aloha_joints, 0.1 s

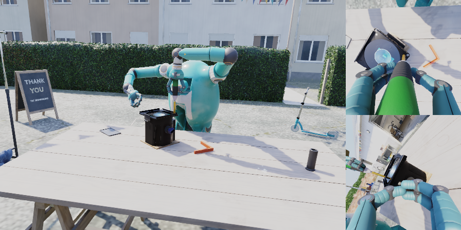R joints 30 83 -43 121 148 -24 65, 395 -157 221, 31 89 -34, 44 -45 -78, 0, tips 0 -4 129, 12 4 130, -12 4 130. L joints 109 67 -79 118 113 -86 10, 363 141 333, 1 -4 -100, -45 89 -4, 26, tips 0 21 144, 12 -22 146, -12 -21 146. Torso joints 488. Base. Camera 1506 1073 587, -74 -62 -26, -64 76 3
[1.902, 1.170, -1.370, 2.062, 1.971, -1.497, 0.180, 0.21, 0.000, 0.021, 0.144, 0.012, -0.022, 0.146, -0.012, -0.021, 0.146, 0.531, 1.443, -0.754, 2.112, 2.581, -0.427, 1.130, 0.00, 0.000, -0.004, 0.129, 0.012, 0.004, 0.130, -0.012, 0.004, 0.130, 0.488, 0.000, 0.000, 0.000]

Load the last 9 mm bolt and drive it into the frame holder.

[1.896, 1.168, -1.375, 2.065, 1.968, -1.493, 0.181, 0.09, 0.000, 0.001, 0.135, 0.012, -0.005, 0.141, -0.012, -0.006, 0.141, 0.532, 1.443, -0.754, 2.112, 2.581, -0.427, 1.131, 0.00, 0.000, -0.001, 0.126, 0.012, 0.002, 0.129, -0.012, 0.002, 0.129, 0.488, 0.000, 0.000, 0.000]
